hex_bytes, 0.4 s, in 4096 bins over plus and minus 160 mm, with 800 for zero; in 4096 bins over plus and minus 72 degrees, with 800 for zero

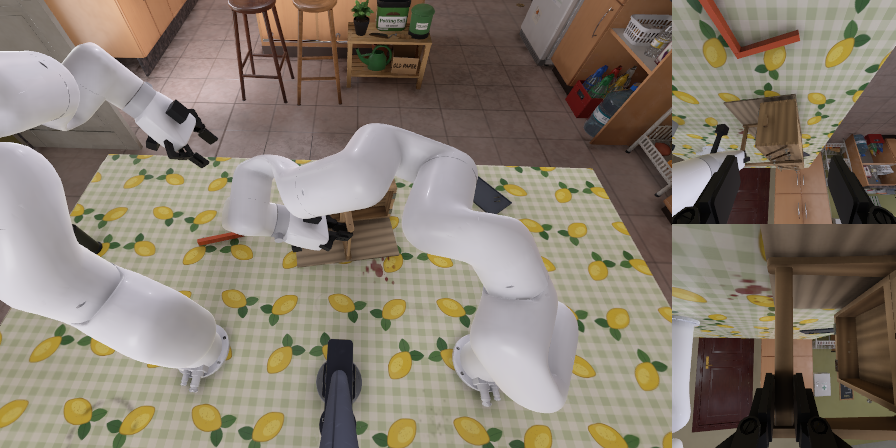R 13 658 415, 87 47 12, -14 0 99, 16. L -326 540 582, 57 82 -2, 4 0 100, 75. Camera 796, 0 83 55, 100 0 0

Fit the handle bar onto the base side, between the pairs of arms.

80180D80180080080097D80080080080080080027B
